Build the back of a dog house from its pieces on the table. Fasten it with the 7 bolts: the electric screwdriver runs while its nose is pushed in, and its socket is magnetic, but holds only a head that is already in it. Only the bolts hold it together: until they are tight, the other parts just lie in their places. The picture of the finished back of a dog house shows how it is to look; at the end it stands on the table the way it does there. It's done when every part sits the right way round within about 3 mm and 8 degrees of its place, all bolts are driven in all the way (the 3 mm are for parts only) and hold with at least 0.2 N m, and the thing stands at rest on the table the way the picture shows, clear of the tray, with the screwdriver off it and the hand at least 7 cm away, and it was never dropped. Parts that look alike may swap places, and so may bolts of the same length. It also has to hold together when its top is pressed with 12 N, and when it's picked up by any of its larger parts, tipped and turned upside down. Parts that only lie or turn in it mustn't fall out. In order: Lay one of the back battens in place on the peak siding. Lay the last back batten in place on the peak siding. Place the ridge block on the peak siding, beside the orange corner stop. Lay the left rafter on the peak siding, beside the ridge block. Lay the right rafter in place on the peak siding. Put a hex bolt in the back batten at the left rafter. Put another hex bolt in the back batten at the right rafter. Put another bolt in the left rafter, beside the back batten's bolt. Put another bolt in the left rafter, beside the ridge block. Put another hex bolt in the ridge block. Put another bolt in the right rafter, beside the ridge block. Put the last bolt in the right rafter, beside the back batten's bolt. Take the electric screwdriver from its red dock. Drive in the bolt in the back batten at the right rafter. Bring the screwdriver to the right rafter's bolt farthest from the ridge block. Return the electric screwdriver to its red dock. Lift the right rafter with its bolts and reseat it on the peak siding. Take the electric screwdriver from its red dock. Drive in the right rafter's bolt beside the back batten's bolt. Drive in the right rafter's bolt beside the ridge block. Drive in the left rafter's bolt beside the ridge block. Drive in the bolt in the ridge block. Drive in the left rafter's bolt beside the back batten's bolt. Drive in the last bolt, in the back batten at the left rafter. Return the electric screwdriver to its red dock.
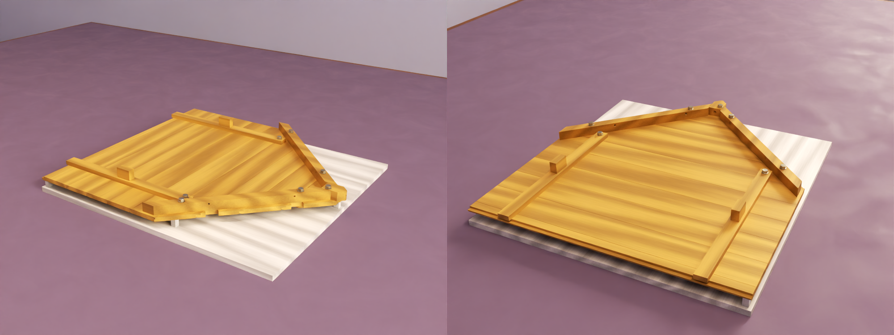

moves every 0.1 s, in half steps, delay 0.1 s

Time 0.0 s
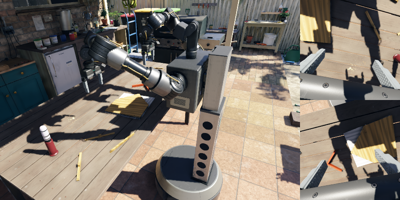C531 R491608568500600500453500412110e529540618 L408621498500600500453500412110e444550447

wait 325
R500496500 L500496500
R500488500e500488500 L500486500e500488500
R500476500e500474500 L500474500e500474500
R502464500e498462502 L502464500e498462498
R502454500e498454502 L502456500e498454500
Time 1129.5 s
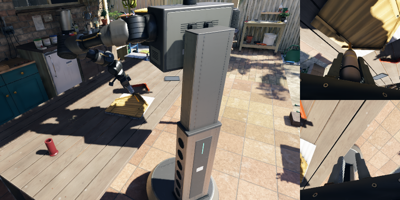C531 R544632592500600500592500538026e597540607 L457647532537590523470488595032e390555483

L427480423496502508500
L427480427494500508500
L427484427494500508500
L427486425494502508500
L425486423496502508500
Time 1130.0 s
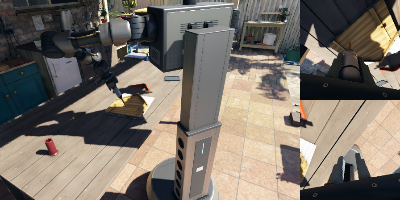C531 R544632592500600500592500538026e597540607 L438642512531593519472490595032e386545458

L423484423496500510500
L425484423496500510500
L429486423494502508500
L425484423494502508500
L421480425494500508500
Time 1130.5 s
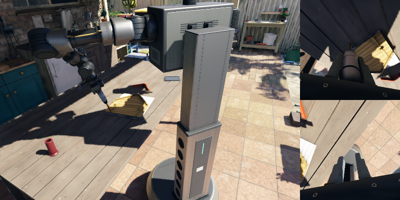C531 R544632592500600500592500538026e597540607 L418639492524596514474492596032e390538434

L423480425494500508500e531486430
L427482427496500508500
L429482427496500508500
L427478427494500510500e528490452
L427480423494500510500
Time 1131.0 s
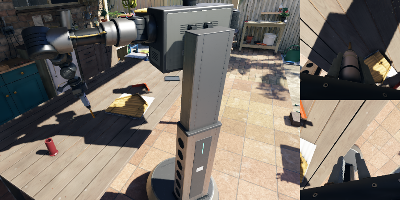C531 R543631592500600500592500538026e597540607 L398634473517598510474494597032e397534416

L425484421494500508500
L423486423494500508500
L421484427494500510500e514494478
L421480425494500510500
L421480425496502508500
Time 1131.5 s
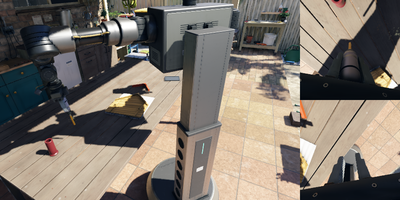C531 R543631592500600500592500538026e597540607 L377629453510599506475497597032e403531408

L423482423494502508500
L427486423494500510500
L431492431494500510500e498500502
L437502439496500508500
L458516464
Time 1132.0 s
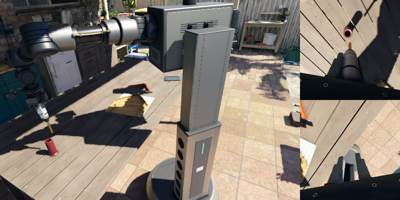C531 R544632592500600500592500538026e597540607 L358626434503600501476499597032e404529406

L482526484498500504500
L494520498
hold
hold
hold
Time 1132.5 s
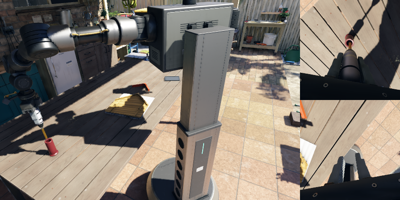C531 R543632592500600500592500538026e597540607 L354631430501600500476500597032e402530409

hold
hold
hold
hold
hold
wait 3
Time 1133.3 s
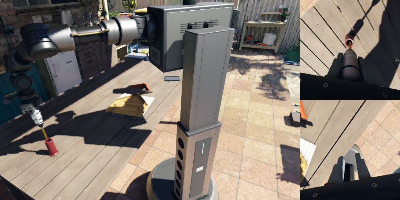C531 R543632592500600500592500538026e597540607 L354631430501600500476500597032e402530409

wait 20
L502502500
L504514500
L506526498
L504540496
L502548498
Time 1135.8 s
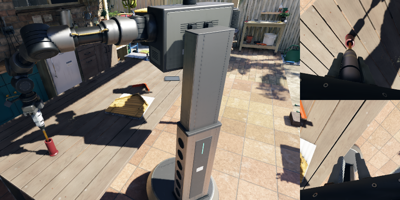C531 R544632592500600500592500538026e597540607 L354635430501600500476500597032e402531410

L502556500
L502558500
L502558498
L500550498
L502536500
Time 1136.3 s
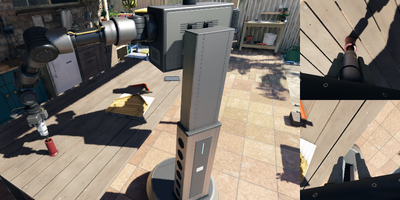C531 R543632592500600500592500538026e597540607 L355650430501600500476500597032e397535417

L502524502
L502516502
L502512502
L502512502
L502510502
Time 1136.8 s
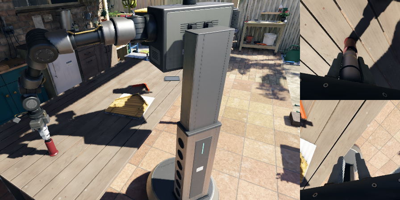C531 R543632592500600500592500538026e597540607 L355657430501600500476500597032e395538422

hold
hold
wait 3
L502502500500500498516
hold
hold
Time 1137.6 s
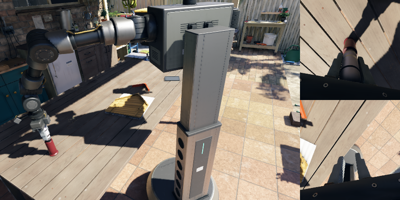C531 R544632592500600500592500538026e597540607 L355658430501600500476500597036e394538424

hold
hold
hold
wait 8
L502492500e500492498
L502476500
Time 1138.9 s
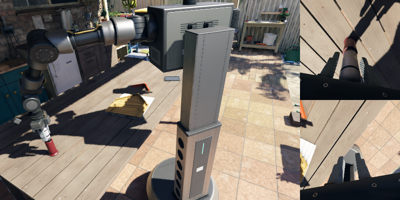C531 R544632592500600500592500538026e597540607 L355658430501600500476500597048e394538424

L500456498
L502440498e518470460
L502430500
L502428502
L500428504
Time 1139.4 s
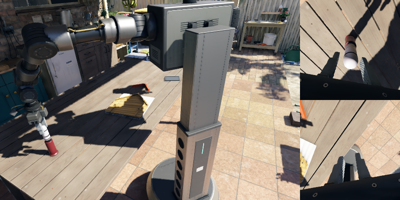C531 R544632592500600500592500538026e597540607 L355644430501600500476500597048e397532416

L500430500
L500440498
L500454498
L500472500
L500488500
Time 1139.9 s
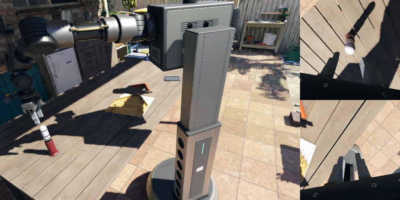C531 R544632592500600500592500538026e597540607 L355629430501600500476500597048e402526409

hold
hold
hold
hold
hold
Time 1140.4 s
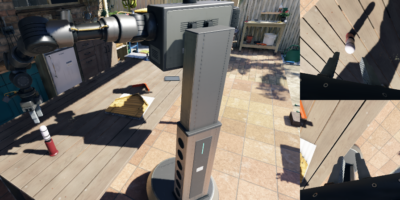C531 R543632592500600500592500538026e597540607 L355628430501600500476500597048e402526409

hold
hold
hold
hold
hold
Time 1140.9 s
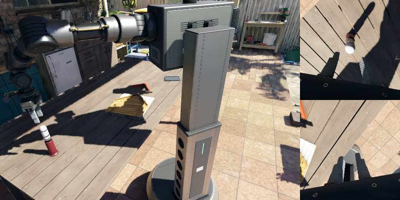C531 R544632592500600500592500538026e597540607 L355628430501600500476500597048e402526409

done
